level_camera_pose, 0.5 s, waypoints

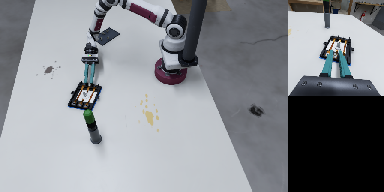R -269 860 772, -2 42 -91, -100 1 3, 17. Camera 1661, 0 78 62, 100 -1 0
R433715443498542409400501503017

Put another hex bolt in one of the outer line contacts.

R433712445498542409400501503017
